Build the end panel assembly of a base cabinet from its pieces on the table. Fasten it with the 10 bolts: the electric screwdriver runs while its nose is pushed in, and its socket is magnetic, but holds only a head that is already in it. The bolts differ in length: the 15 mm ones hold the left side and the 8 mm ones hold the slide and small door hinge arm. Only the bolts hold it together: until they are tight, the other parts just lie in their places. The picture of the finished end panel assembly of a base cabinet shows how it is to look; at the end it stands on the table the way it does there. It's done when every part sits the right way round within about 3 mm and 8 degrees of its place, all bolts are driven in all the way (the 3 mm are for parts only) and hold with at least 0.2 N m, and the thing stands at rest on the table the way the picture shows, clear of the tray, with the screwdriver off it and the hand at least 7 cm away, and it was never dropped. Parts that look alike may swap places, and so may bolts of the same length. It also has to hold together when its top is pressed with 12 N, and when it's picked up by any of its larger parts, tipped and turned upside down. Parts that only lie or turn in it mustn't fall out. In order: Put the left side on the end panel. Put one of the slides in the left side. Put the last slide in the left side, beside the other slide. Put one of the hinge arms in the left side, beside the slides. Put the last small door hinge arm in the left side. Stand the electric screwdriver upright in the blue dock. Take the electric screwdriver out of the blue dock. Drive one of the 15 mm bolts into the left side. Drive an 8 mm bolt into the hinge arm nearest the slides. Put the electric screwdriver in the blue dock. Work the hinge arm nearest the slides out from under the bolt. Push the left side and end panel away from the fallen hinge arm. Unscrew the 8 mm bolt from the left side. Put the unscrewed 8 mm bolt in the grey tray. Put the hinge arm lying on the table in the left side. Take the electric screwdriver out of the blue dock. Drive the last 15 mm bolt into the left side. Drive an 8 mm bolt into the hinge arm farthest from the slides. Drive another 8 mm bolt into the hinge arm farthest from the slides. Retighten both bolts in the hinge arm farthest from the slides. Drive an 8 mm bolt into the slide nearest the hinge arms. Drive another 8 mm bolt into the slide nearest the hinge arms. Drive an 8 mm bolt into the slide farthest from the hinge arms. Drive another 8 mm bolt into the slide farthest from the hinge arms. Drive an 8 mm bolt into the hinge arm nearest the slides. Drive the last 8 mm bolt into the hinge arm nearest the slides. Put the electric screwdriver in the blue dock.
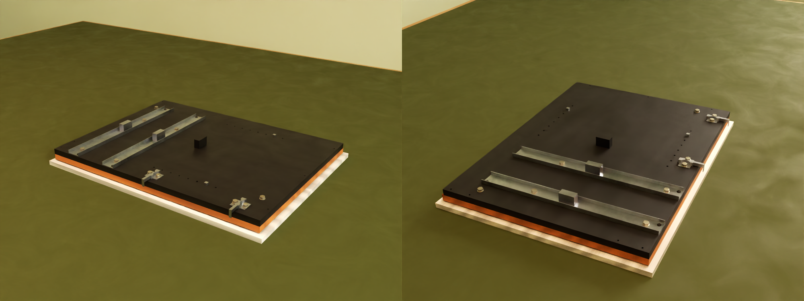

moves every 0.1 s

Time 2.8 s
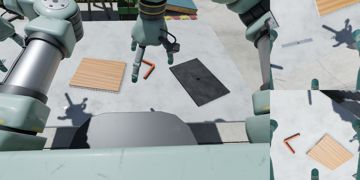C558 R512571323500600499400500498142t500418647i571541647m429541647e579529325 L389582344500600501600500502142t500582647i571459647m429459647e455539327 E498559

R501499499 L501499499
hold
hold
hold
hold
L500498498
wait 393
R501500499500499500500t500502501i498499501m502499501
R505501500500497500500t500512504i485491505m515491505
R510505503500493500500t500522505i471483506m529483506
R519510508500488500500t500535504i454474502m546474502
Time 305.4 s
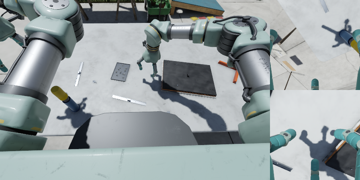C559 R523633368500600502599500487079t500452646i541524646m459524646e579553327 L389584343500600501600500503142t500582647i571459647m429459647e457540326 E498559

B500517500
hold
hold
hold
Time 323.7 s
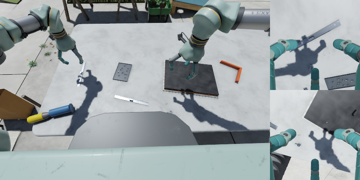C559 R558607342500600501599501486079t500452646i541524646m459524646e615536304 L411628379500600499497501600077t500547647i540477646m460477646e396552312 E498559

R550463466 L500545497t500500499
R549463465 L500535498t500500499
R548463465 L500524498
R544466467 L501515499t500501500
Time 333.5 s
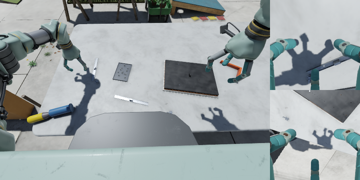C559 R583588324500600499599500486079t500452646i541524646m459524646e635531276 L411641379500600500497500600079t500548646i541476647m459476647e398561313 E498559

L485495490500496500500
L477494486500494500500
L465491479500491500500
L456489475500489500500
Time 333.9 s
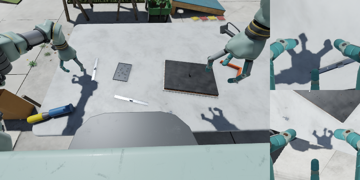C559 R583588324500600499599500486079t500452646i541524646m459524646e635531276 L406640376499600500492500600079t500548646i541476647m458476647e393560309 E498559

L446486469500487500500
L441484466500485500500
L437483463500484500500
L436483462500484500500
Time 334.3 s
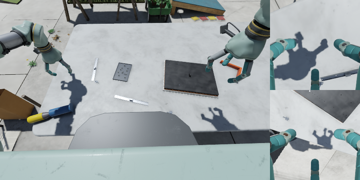C559 R583588324500600499599500486079t500452646i541524646m459524646e635531276 L389636367499600500478500597079t500548646i541476647m458476647e380557299 E498559

L435483462500484500500
L435483462500484500500
L437484465500484500500
L442487467500485500500
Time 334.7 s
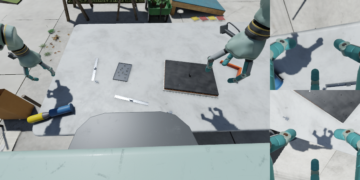C559 R583588325500600499599500486079t500452646i541524646m459524646e635531276 L372631357499600500463500593079t500548646i541476647m458476647e370554287 E498559

L450489472500487500500
L459490476500489500500
L470492481500492500500
R501499499 L479494486500494500500
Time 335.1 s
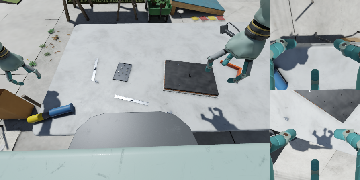C559 R583588325500600499599500486079t500452646i541524646m459524646e635531276 L355628348500600500450500587079t500548646i542476647m458476647e366553280 E498559

L488496491
hold
hold
hold
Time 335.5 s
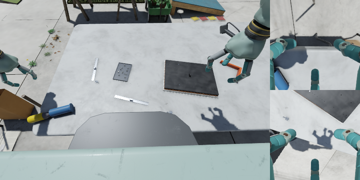C559 R583588325500600499599500486079t500452646i541524646m459524646e635531276 L352628346500600500448500585079t500548646i542476647m458476647e365553279 E498559

L500498499
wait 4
B497500493
B492499477
B486499459
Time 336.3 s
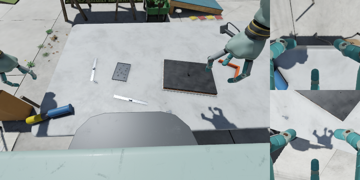C559 R583588324500600499599500486079t500452646i541524646m459524646e636531273 L352628346500600499448501585079t500548646i542476647m458476647e366553279 E498559

B482499448
B482499448
B486499459
B492499477
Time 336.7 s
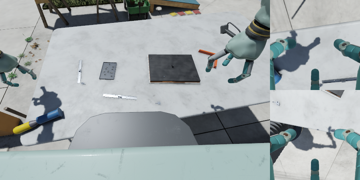C559 R586587325499600500599501486079t500452646i541524646m459524646e637531277 L355626349500600500448500586079t500548646i542476647m458476647e367553282 E498559

B496499485
B496499476
B493498458
B491497448
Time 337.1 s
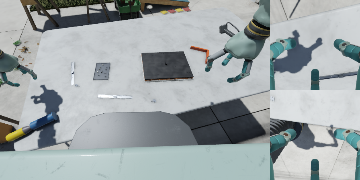C559 R586588325500600499599500485079t500452646i541524646m459524646e638531275 L356628350500600499449501586079t500548646i542476647m458476647e369553282 E498559

B490497449
B492498461
B496499479
B499500485
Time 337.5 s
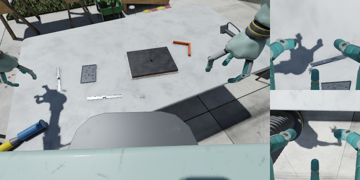C559 R584593325499600500599501486079t500452646i541524646m459524646e635536277 L353631348499600500448500585079t500548646i542476647m458476647e365558281 E498559

B499500474
B498499457
B498498448
B498498450
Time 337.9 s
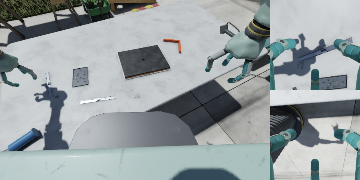C559 R582588322500600499599500487079t500452646i541524646m459524646e636531270 L351629344500600499448501585079t500548646i542476647m458476647e366553278 E498559

B498499462
B498499481
hold
hold
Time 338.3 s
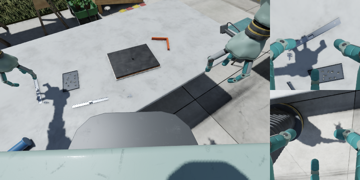C559 R582589329499600500599500488079t500452646i541524646m459524646e635532281 L351628348500600499447500585079t500548646i542476647m458476647e365554280 E498559

hold
hold
hold
hold
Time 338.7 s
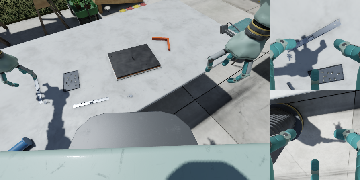C559 R583589328500600499599500488079t500452646i541524646m459524646e636532281 L352628348500600499447500585079t500548646i542476647m458476647e366554280 E498559

hold
hold
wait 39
L501500499
L501503499
